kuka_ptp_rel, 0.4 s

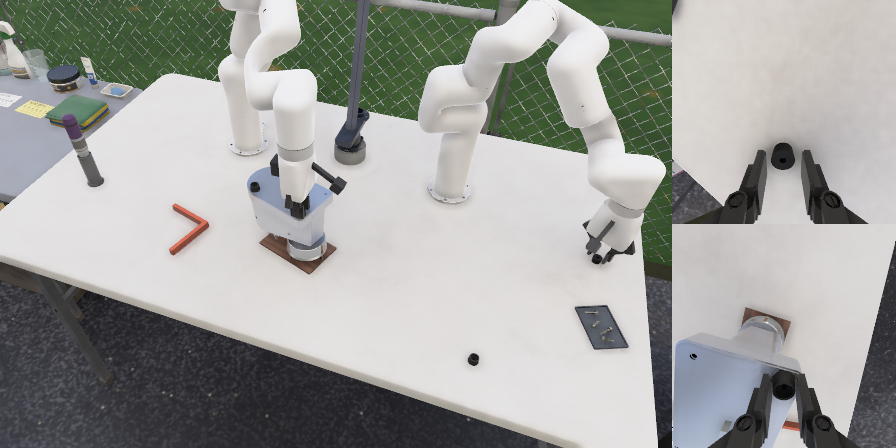R joints 79 24 -46 95 18 69 -61, 482 41 222, 0 0 -100, 100 0 0, 24. L joints -26 19 -44 135 24 34 -118, 204 743 41, 0 0 -100, -50 -87 0, 34. Camera 1255 409 1010, -66 -24 -71, -34 94 0

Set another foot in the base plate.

L: PTP_REL {A1 -0.73, A2 0.91, A3 0.97, A4 0.05, A5 1.23, A6 -0.75, A7 -0.84}
